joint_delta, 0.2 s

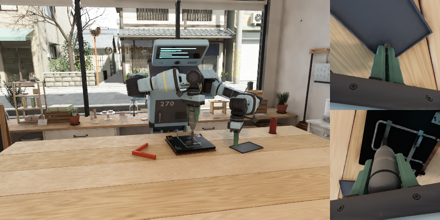R joints 129 8 -82 81 -86 99 -51, 526 14 927, 0 0 -100, -82 -57 0, 37. L joints 101 42 -69 95 75 -98 -77, 553 242 786, 1 0 -100, 80 -59 1, 3. Torso joints 315. Base. Camera 1572 -287 1201, -97 15 -21, 15 99 -1

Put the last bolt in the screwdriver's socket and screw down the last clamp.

R498500498500498498500490 L516499523503529473548498 B500500500
